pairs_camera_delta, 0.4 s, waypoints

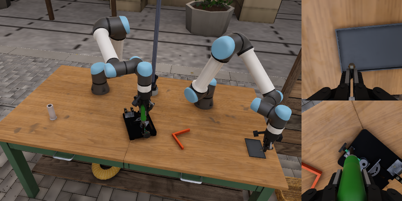R -40 57 1307, -4 80 59, -81 -37 45, 33. L 671 280 1314, -3 80 60, 23 -58 78, 4. Camera 1048, 3 -80 -60

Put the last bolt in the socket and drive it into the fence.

R: position x=+0 y=-7 z=-4 rotation rx=+0.1 ry=+0.0 rz=+0.0 grip=-9 | L: position x=-25 y=-7 z=+5 rotation rx=+1.9 ry=-0.2 rz=+3.4 grip=-4
